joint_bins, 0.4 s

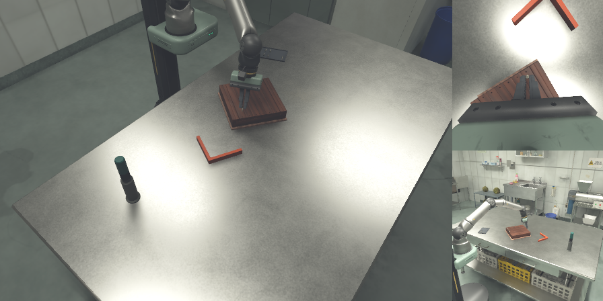R joints 11 53 -22 63 8 55 36, 682 -302 98, 10 -26 -96, -89 -46 3, 6. Torso joints 430. Base. Camera 1252 -1091 933, -42 51 -75, 77 64 0

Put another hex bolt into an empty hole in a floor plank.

129 132 128 128 128 122 128 16 128 128 128 128
